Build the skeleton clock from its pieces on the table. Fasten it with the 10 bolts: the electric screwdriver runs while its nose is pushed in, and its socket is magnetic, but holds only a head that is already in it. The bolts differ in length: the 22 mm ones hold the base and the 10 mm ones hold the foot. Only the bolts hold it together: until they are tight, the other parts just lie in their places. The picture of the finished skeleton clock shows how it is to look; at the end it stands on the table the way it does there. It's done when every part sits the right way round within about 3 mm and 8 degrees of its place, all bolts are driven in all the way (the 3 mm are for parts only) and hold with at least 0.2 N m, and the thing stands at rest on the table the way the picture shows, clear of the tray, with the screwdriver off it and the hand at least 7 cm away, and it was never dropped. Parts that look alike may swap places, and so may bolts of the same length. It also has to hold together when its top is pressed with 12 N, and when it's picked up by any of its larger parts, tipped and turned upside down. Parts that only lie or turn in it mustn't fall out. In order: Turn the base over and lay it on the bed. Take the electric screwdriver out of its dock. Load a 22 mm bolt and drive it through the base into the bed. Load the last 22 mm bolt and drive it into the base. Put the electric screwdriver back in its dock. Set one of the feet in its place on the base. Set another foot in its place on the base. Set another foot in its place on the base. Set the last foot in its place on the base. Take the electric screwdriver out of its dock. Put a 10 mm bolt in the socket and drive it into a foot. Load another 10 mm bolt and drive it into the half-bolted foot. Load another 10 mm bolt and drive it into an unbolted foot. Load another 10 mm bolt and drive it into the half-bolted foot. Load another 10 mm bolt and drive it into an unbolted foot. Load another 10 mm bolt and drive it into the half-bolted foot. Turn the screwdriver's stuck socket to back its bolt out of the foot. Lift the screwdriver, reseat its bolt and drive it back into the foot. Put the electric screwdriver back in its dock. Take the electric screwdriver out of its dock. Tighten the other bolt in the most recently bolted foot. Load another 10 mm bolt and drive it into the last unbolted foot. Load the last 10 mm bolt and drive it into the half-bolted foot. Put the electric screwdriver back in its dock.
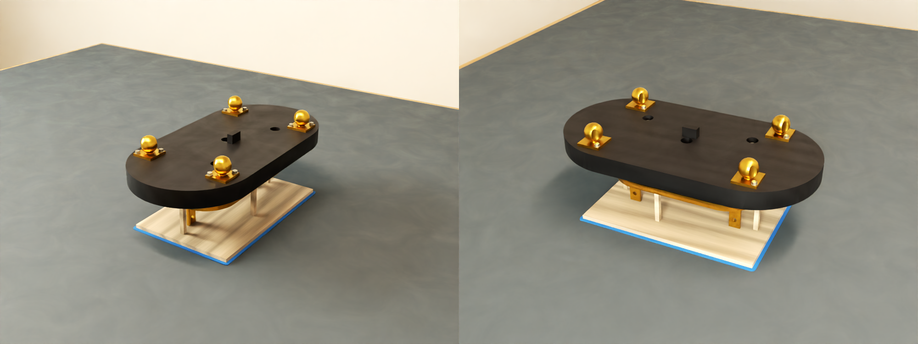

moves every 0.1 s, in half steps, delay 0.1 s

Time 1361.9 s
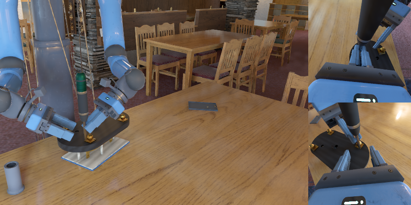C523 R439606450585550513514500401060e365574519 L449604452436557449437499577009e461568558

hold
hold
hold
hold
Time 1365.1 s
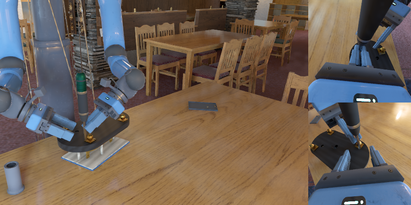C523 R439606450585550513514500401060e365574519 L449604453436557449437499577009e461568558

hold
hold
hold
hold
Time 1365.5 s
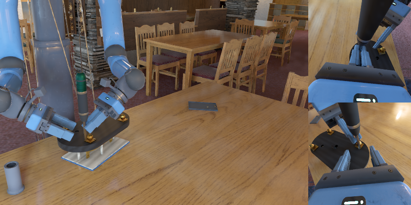C523 R439606450585550513514500401060e365574519 L449604453436557449437499577009e461568558

hold
hold
hold
hold
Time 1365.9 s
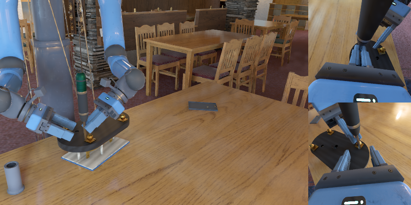C523 R439606450585550513514500401060e365574519 L449604453436557449437499577009e461568558

hold
hold
hold
hold
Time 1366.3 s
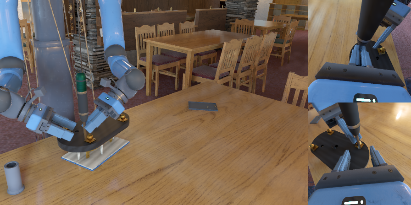C523 R439606450585550513514500401060e365574519 L449604453436557449437499577009e461568558

hold
hold
hold
hold
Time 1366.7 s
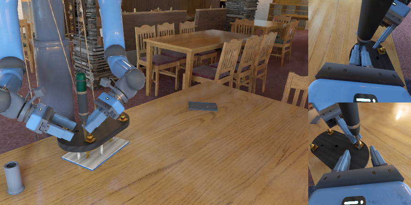C523 R439606450585550513514500401060e365574519 L449604453436557449437499577009e461568558

hold
hold
hold
hold
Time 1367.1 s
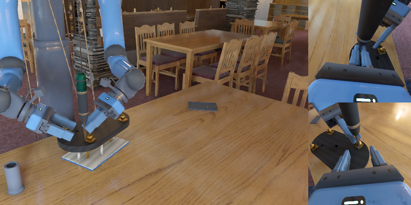C523 R439606450585550513514500401060e365574519 L449604453436557448437499577009e461568558

hold
hold
hold
hold
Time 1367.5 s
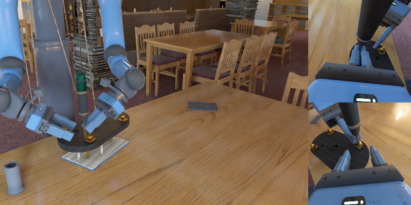C523 R439606450585550513514500401060e365574519 L449604453436557449437499577009e461568558

hold
hold
hold
hold
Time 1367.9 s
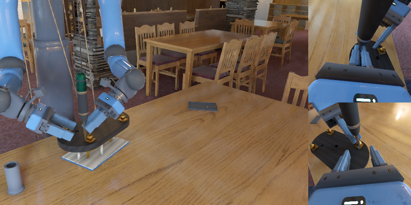C523 R439606450585550513514500401060e365574519 L449604453436557449437499577009e461568558

hold
hold
hold
hold
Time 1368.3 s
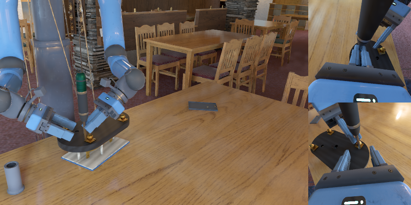C523 R439606450585550513514500401060e365574519 L449604453436557449437499577009e461568558

hold
hold
hold
hold
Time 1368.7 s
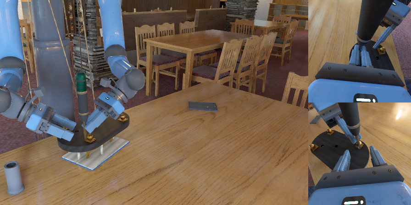C523 R439606450585550513514500401060e365574519 L449604453436557449437499577009e461568558

hold
hold
hold
hold
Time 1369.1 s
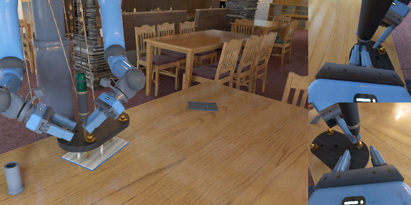C523 R439606450585550513514500401060e365574519 L449604453436557449437499577009e461568558

R502500502500498500489
R507502503500490500500
R510506502500484500473
R514506502500478500500
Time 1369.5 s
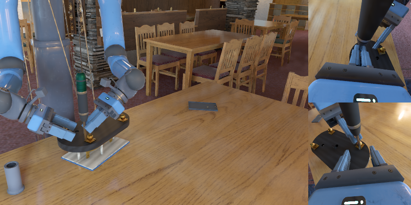C523 R440607451585550517519500402060e366574518 L449604453436557448437499577009e461568558

R516506502500476500461
R514506502500478500500
R512506502500482500486
R509504503500488500500
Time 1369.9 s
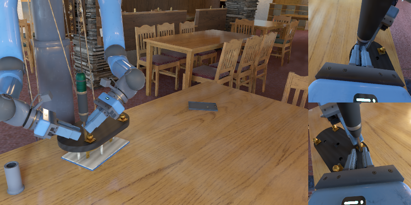C523 R444608451581550531535500406016e369572509 L449604453436557449437499577009e461568558

R507504503500494500500
R507506503
R507506505
R507504505
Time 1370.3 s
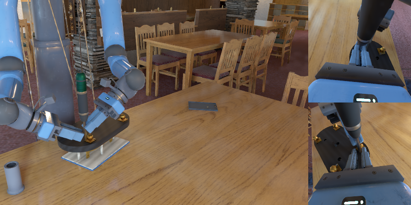C523 R445610451580550534539501408016e371571506 L449604453436557449437499577009e461568558

R507504505
R507502505
R505502505
R505502503
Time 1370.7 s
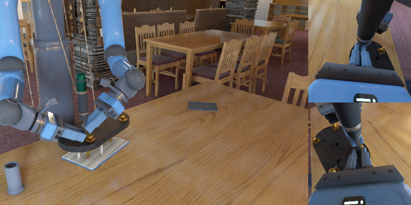C523 R447611452580550534539500408016e371571506 L449604453436557449437499577009e461568558

R505502503
hold
hold
hold
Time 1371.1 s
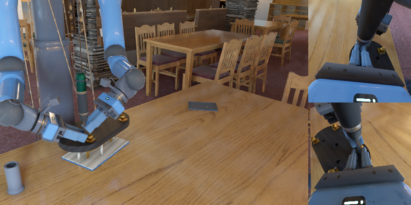C523 R448611452580550534539500408016e371571506 L449604453436557449437499577009e461568558

hold
hold
hold
hold
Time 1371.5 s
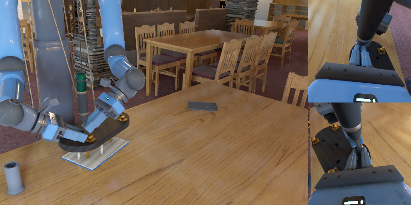C523 R448611452580550534539500408016e371571506 L449604453436557449437499577009e461568558

hold
hold
R500500502500500500497 L499500504500500498514
L499500504500500498504
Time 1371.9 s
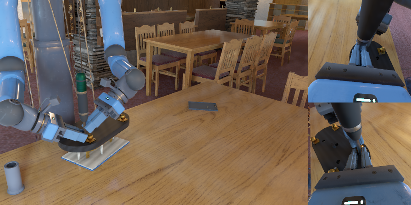C523 R448611452580550534539500408016e371571506 L449604453436557448437499577009e461568558

R500498500500500500507
L501500504498502498500
hold
hold
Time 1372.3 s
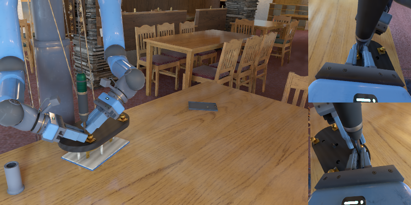C523 R448611452580550534539501408013e371571506 L449605453436557448437499577014e461568559

L498498500
hold
hold
hold
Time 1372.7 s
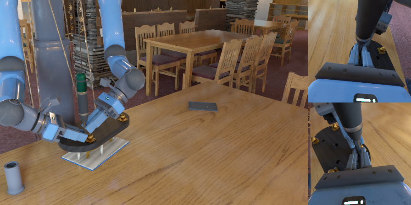C523 R448611452580550534539501408013e371571506 L449604453436557448437500577013e461568559

R498500502498504500500 L498500502500506500500
R498500502498514500500 L498500502500516500500
R500500502500522500500 L498500500500524500500
R500498502500526500500 L498498500500526500500
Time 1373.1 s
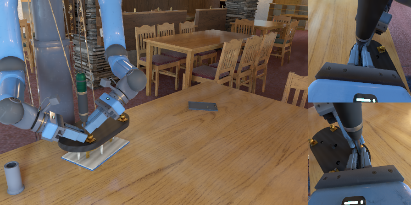C523 R448611452582551528532500405013e370572508 L449605453433557453443500582013e462567556

R498498502500526500500 L498498502500526500500
R498498502500526498500 L500498502500526500500
R498500502500524498500 L500498502500526500500
R498500502500524500500 L500498500500524498500
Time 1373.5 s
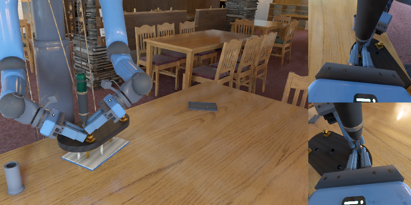C523 R448611452586550511513500401013e367574518 L449604453424557467460500592013e466563547

R498498500500526500500 L498498500502524498500
R500498500500526500500 L498498500500526500500
R500498500500520500500 L500498500500522500500
R500498500500510500500
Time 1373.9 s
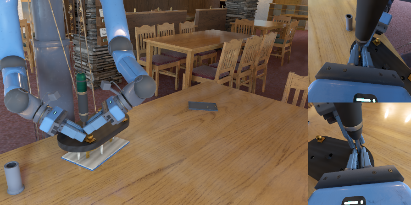C523 R448611452586551495494500400013e363574526 L449604452420557482478500598013e469556538

hold
hold
hold
hold
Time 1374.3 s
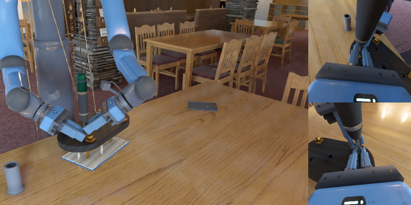C523 R448611452586550493492500400013e362574528 L449604452420557484480500598013e470554535

R500500500500500498487 L498500500500500500487
hold
R500498502500500500500 L500498502
L500498502
